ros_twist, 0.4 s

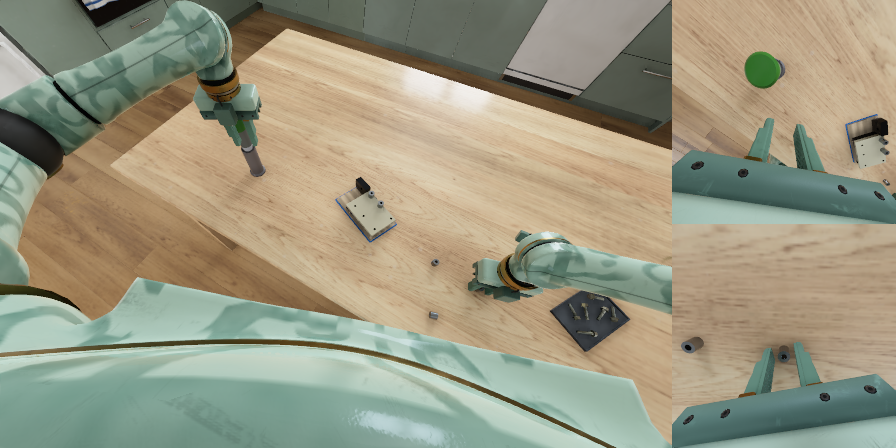R 318 -306 14, 0 0 -100, -7 -100 0, 28. L 510 301 191, 0 0 -100, 19 -98 0, 29. Base. Camera 126 12 601, 45 9 -89, 19 -98 0

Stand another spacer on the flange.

right_twist: {linear: {x: 0.000, y: 0.000, z: -0.001}, angular: {x: 0.00, y: 0.00, z: 0.00}}
right_gripper: {position: 0.000}
left_twist: {linear: {x: 0.000, y: 0.000, z: 0.000}, angular: {x: 0.00, y: 0.00, z: 0.00}}
left_gripper: {position: 0.029}
cmd_vel: {linear: {x: 0.000, y: 0.000}, angular: {z: 0.000}}
